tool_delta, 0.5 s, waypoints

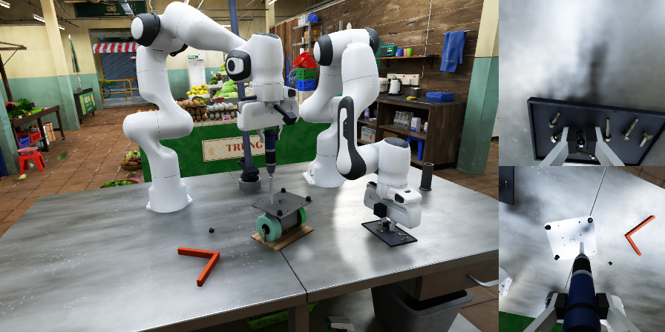R 51 209 911, 0 100 0, -84 0 -54, 31. L 431 523 922, 0 100 0, 40 0 -92, 9. Camera 541, -1 31 95, 100 5 0

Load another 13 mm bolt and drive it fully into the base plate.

R500500499500500500469 L500500500500499500491
